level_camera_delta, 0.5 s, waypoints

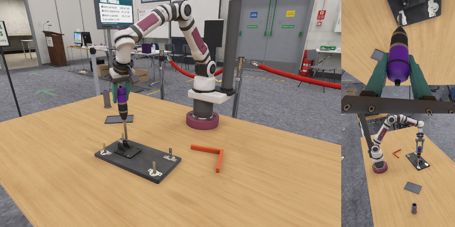R -196 258 793, -21 90 39, -84 4 -54, 36. Camera 1232, 0 38 93, 100 0 0

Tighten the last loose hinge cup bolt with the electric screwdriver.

R498510500500500500490
